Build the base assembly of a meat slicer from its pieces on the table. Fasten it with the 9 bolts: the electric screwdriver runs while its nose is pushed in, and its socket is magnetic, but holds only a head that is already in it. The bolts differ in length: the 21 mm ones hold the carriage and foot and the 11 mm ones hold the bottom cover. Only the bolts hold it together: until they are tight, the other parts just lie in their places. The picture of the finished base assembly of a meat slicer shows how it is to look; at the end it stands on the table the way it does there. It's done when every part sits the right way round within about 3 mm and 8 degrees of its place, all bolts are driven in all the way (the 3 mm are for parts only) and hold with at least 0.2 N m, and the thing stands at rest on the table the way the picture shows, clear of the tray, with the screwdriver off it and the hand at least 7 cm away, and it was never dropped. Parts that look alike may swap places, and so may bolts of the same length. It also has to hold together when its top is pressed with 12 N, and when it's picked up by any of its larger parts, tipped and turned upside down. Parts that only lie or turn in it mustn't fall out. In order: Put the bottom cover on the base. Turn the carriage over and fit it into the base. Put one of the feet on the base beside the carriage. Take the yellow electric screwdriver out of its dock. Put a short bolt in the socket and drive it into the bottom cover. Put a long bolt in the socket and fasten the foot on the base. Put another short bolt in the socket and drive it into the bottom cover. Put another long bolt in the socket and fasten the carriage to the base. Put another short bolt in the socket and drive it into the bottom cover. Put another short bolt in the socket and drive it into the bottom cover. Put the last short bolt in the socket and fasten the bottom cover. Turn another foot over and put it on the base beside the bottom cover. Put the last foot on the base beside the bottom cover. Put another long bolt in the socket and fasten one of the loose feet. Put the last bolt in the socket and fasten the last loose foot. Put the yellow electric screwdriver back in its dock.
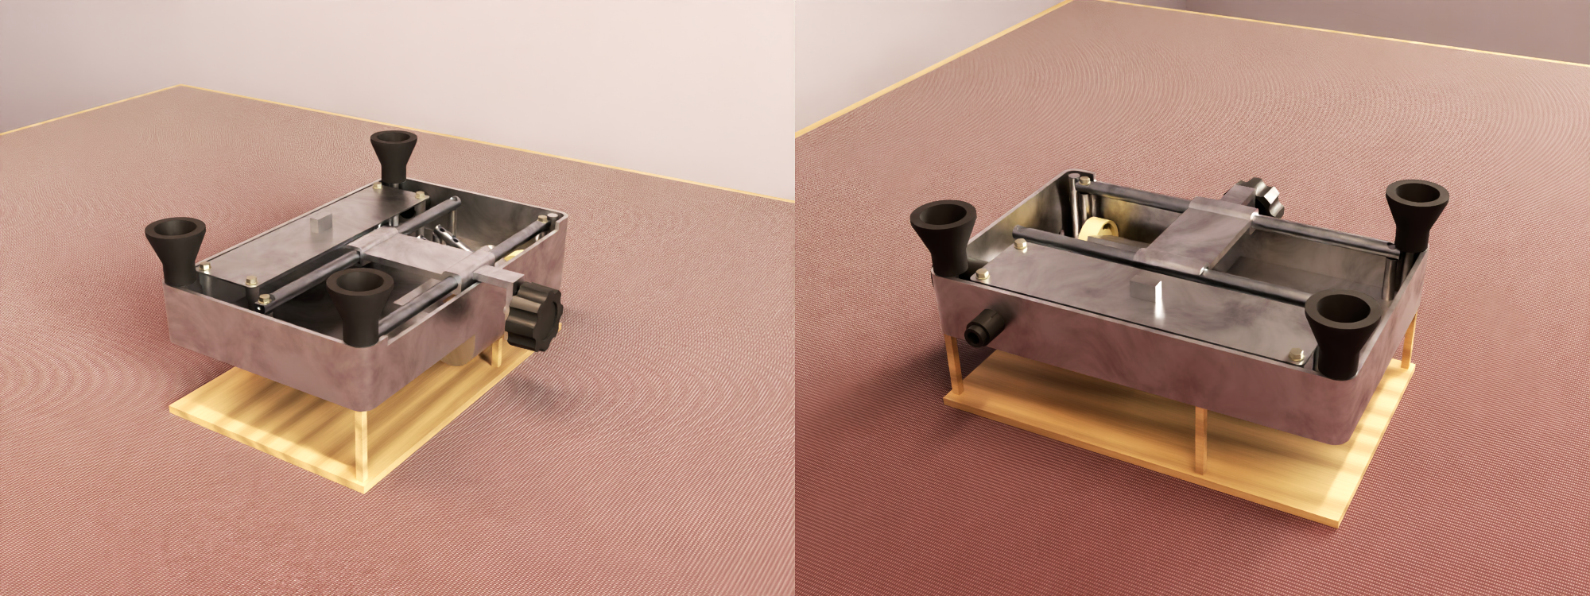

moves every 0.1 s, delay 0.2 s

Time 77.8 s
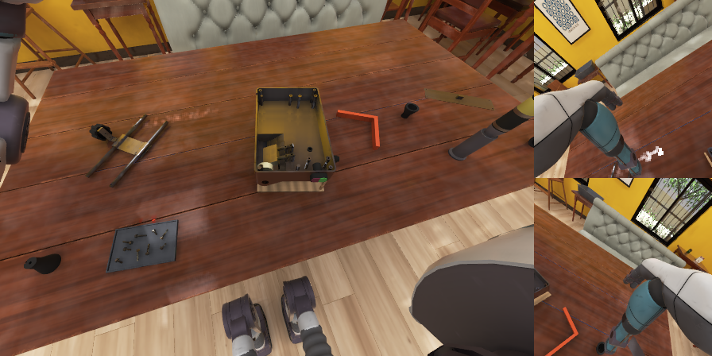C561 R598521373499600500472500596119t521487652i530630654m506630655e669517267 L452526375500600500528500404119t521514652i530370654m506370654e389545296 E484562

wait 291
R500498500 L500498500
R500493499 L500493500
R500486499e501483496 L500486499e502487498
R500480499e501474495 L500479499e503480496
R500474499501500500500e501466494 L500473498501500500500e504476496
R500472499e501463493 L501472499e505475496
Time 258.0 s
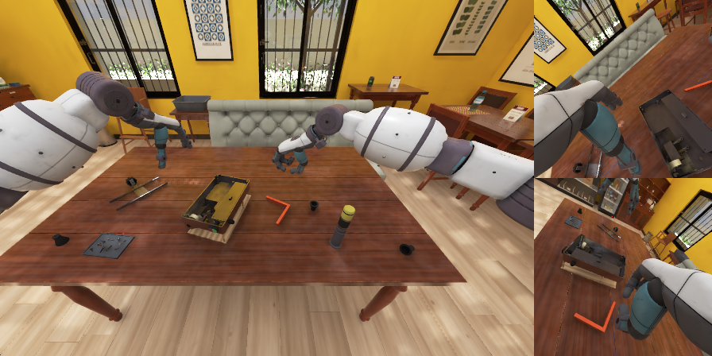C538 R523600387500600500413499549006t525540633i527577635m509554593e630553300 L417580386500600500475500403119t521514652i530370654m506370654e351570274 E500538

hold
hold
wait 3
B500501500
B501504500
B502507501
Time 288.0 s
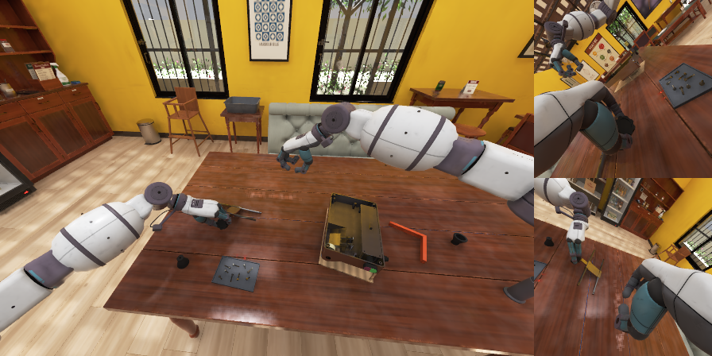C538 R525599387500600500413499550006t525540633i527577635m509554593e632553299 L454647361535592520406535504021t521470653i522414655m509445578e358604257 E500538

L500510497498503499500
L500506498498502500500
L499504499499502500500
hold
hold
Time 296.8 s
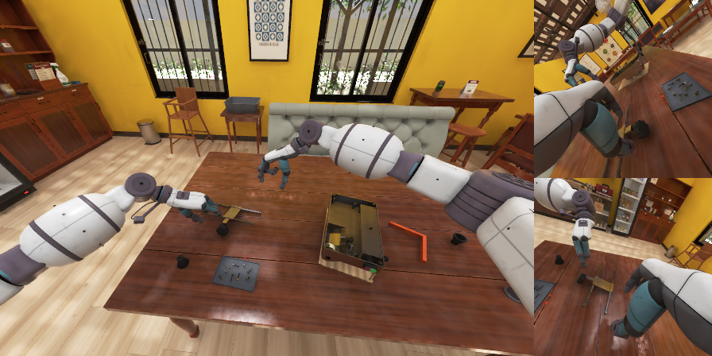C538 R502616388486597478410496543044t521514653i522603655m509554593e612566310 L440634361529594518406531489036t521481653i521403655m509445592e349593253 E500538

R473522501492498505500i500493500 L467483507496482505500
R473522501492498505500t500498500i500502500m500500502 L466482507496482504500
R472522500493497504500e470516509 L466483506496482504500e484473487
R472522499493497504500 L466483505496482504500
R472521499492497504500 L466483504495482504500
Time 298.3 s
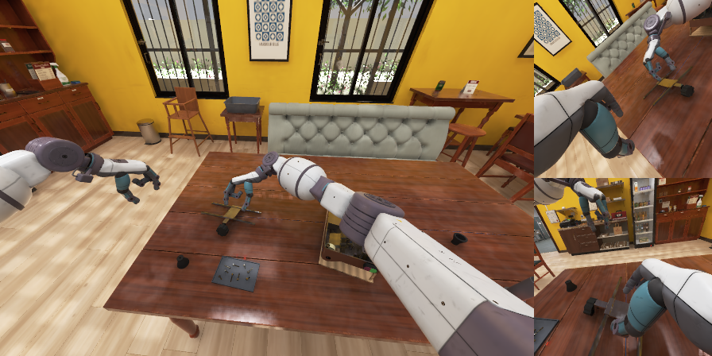C538 R464644385473576441406492532042t521515653i522601655m509554593e564588318 L387609366501600503451503413036t521481653i521403655m509445592e333563238 E500538

L494497500
hold
hold
hold
hold
hold
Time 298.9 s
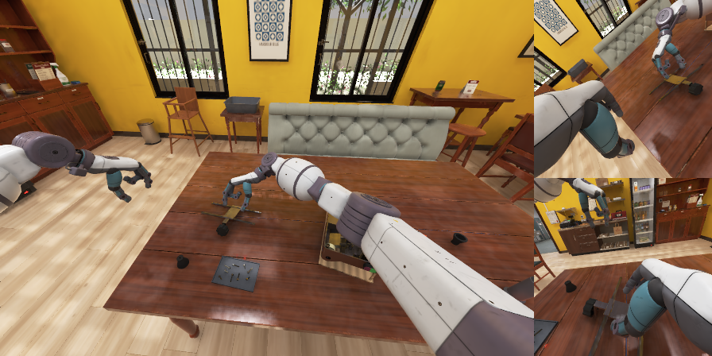C538 R463645385473576441406492532042t521515653i522601655m509554593e562589319 L383607366500600501457501410036t521481653i521403655m509445592e332561237 E500538

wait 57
R499503499
R498506498
R495510496
R494513496
R493516494500501500500
R494516493e500506497
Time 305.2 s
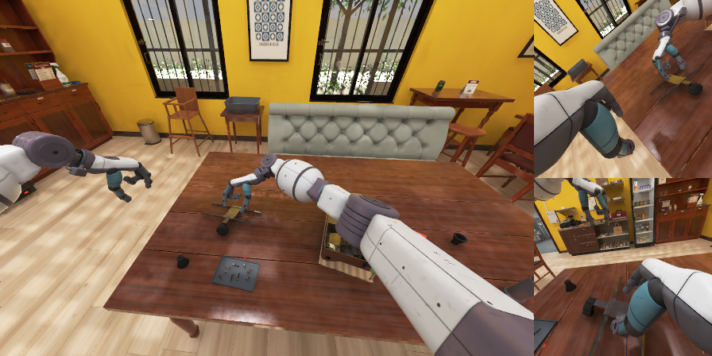C538 R462647384473576441406492532042t521515653i522601655m509554593e562590318 L383607366500600501457501410036t521481653i521403655m509445592e332561237 E500538

R495514492
R496510493
R497510492
R497509493
R498508494
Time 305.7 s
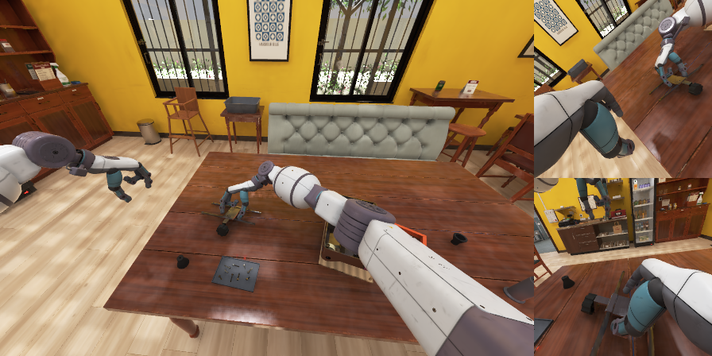C538 R459654380473576441406492533042t521515653i522601655m509554593e561593317 L383607366500600501457501410036t521481653i521403655m509445592e332561237 E500538

R498506496
hold
hold
hold
Rt500499500
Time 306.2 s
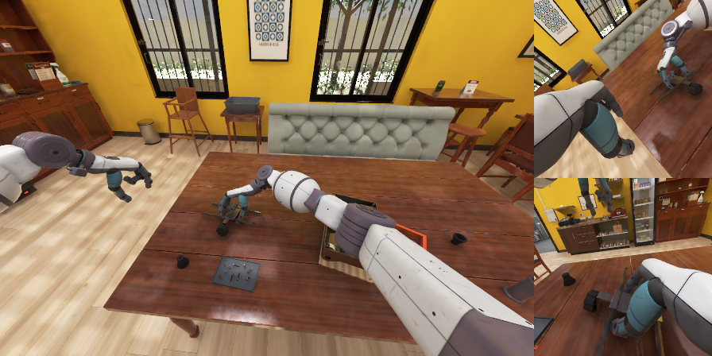C538 R458658378473576441406492533042t522515653i522601655m509554593e561595315 L383607366500600501457501410036t521481653i521403655m509445592e332561237 E500538

hold
Rt500502500i500498500
Rt500506500i500495500
Rt499509500i500492500
Rt499511500i500490500
Rt499511500i501489500
Rt499510500i501489500
Rt500510500i501490500
Rt500503500i500498500
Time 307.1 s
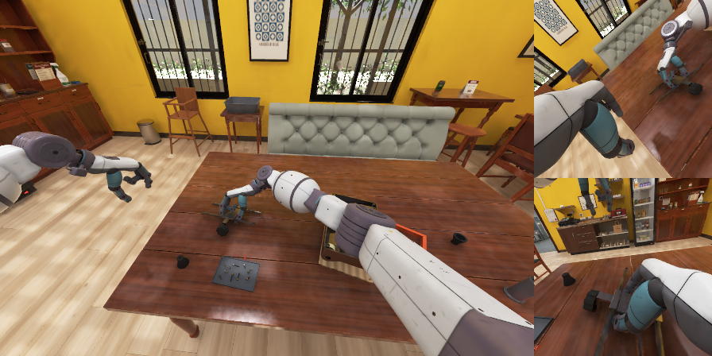C538 R458658378473576441406492533025t522526653i522590655m509554593e561596315 L383607366500600501457501410036t521481653i521403655m509445592e332561237 E500538

Rt501504499i501494499m500500499
Rt501511497i502487497m500500496
Rt501517495i503481495
Rm500500496
Rt501517496i503481495m500500496
R500497500m500500496
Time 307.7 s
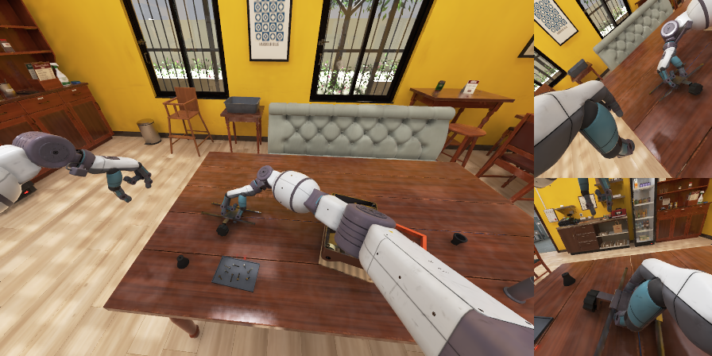C538 R458658378473576441406492533013t522534652i523581654m509554589e561596315 L383607366500600501457501410036t521481653i521403655m509445592e332561237 E500538

R500497500m500500496
Rt503513497m500500496 L500500500
Rm500500496
Rm500500496
Rm500501497
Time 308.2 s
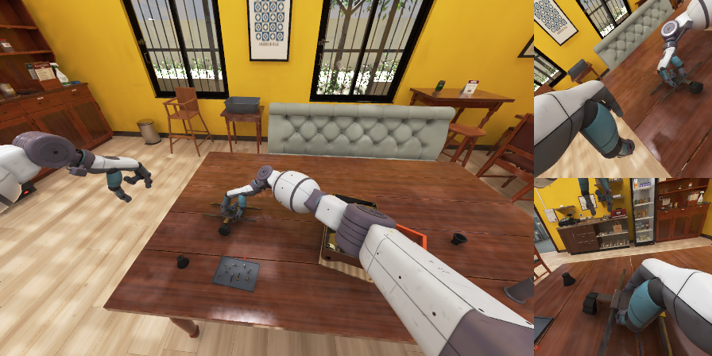C538 R458658378473576441406492533010t521536652i523580654m509555583e562596315 L383607366500600501457501410036t521481653i521403655m509445592e332561237 E500538

Rm500501498
hold
hold
hold
hold
Rt503513497
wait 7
Rt503513497
hold
hold
hold
hold
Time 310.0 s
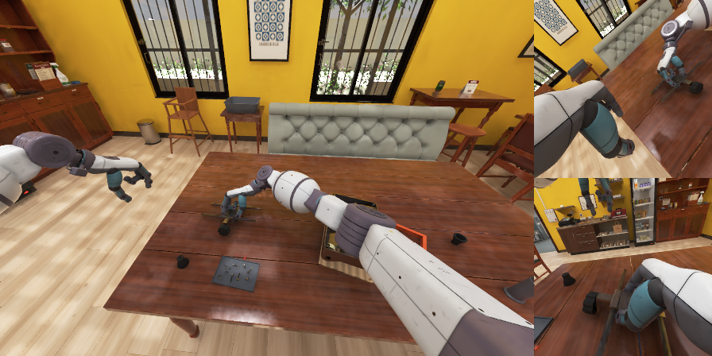C538 R458658378473576441406492533011t522536652i523580654m509556579e562596315 L383607366500600501457501410036t521481653i521403655m509445592e332561237 E500538

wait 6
R500497500
R500495500
R501493500
R501490500
R501487500
R501482500
R502480500500501500500
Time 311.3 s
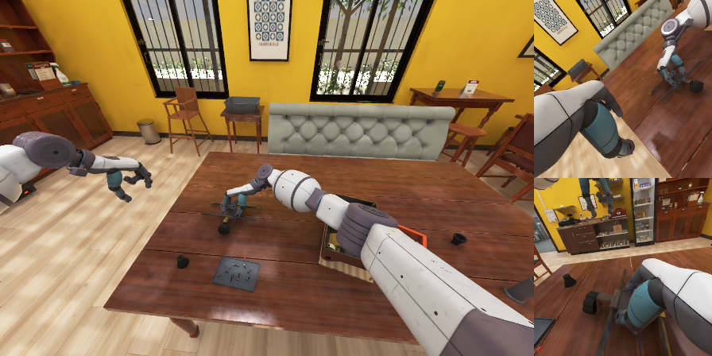C538 R458656378473576441406492533011t522536652i523580654m509556579e563595315 L383607366500600501457501410036t521481653i521403655m509445592e333561237 E500538

R507478501500503500500e521492502
R513477501501505500500
R520476501501508501500
R527477501501511501500
R534480500501514500500e556492487
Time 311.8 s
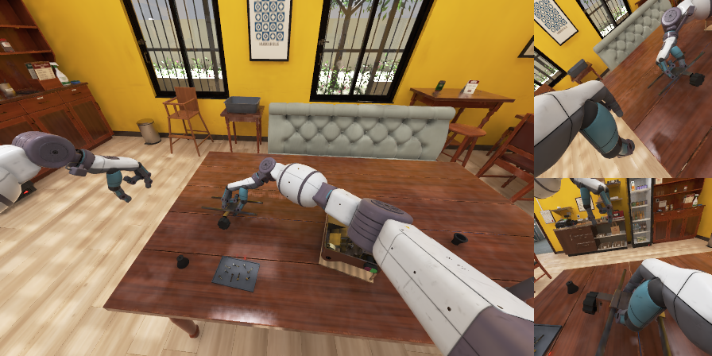C538 R461646378471577443407492537011t522536652i523580654m509556579e572591316 L383607366500600501457501410036t521481653i521403655m509445592e333561236 E500538

R539480500502516500500
R542479500503517500500
R543481499502517500500e559487477
R542480498502517500500
R542480498502517500500
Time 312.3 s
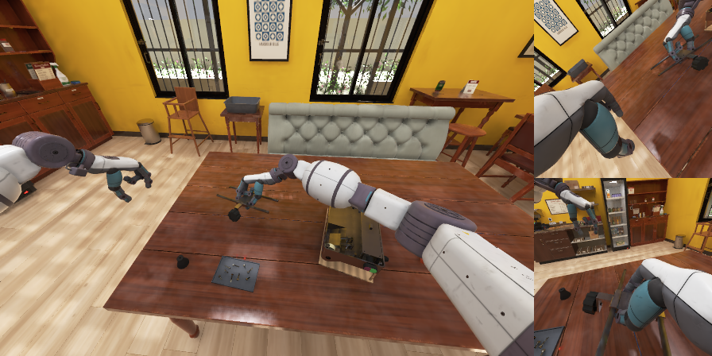C538 R478636379458579455419491558011t522536652i523580654m509556579e600588309 L383607366500600501457501410036t521481653i521403655m509445592e332561236 E500538

R542481496502517499500e550477475
R542480495502518499500
R541479494502518499500
R540481492502517499500e540472472
R540481492502517499500
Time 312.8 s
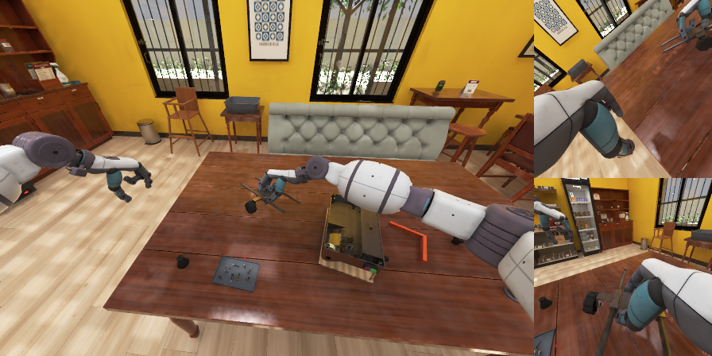C538 R501625378447581475444489582011t522536652i523580654m509556579e632574293 L383607366500600501457501410036t521481653i521403655m509445592e332561236 E500538

R539480491502517499500
R539482491501517498500
R538485490501517498500
R538489489501517498500
R538492488501517498500
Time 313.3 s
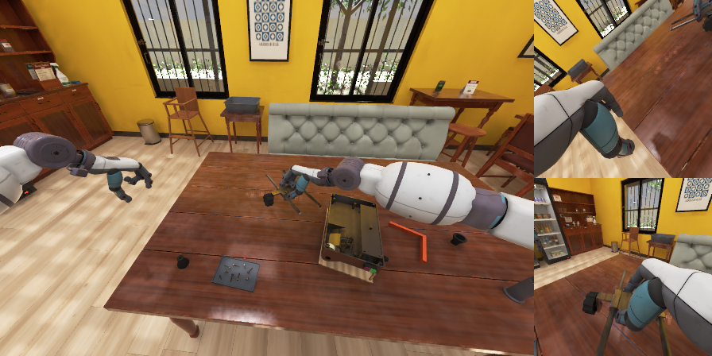C538 R522616375444583495472487595011t522536652i523580654m509556579e649566277 L383607366500600501457501410036t521481653i521403655m509445592e332561237 E500538

R538494488501518498500
R537496487501518497500i502484495e517498470
R535498485501517497500
R535500485501517497500
R534504484500517497500t503512498
